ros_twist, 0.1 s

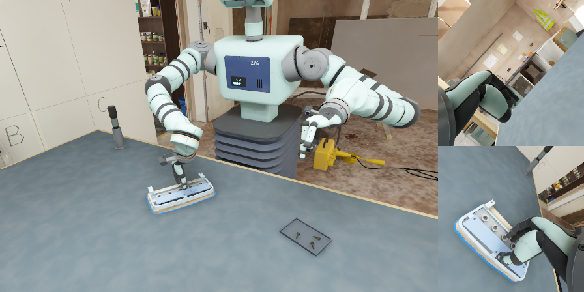R 497 -39 67, 9 14 -99, -53 -83 -16, 34, tips 13 16 104, 18 63 105, 4 63 106. L 521 339 272, 56 -9 -82, -81 14 -57, 0, tips 17 -37 68, 15 -40 104, 5 -37 62. Base. Camera 1032 457 549, -75 -49 -44, -52 85 -4

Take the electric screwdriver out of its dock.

right_twist: {linear: {x: 0.001, y: 0.001, z: 0.018}, angular: {x: 0.00, y: 0.00, z: 0.00}}
right_gripper: {position: 0.034}
right_thumb: {thumb_x: 0.000, thumb_y: 0.000, thumb_z: 0.000}
right_index: {index_x: 0.000, index_y: 0.000, index_z: 0.000}
right_middle: {middle_x: 0.000, middle_y: 0.000, middle_z: 0.000}
left_twist: {linear: {x: 0.000, y: 0.000, z: 0.000}, angular: {x: 0.00, y: 0.00, z: 0.00}}
left_gripper: {position: 0.000}
left_thumb: {thumb_x: 0.000, thumb_y: 0.000, thumb_z: 0.000}
left_index: {index_x: 0.000, index_y: 0.000, index_z: 0.000}
left_middle: {middle_x: 0.000, middle_y: 0.000, middle_z: 0.000}
cmd_vel: {linear: {x: 0.000, y: 0.000}, angular: {z: 0.00}}
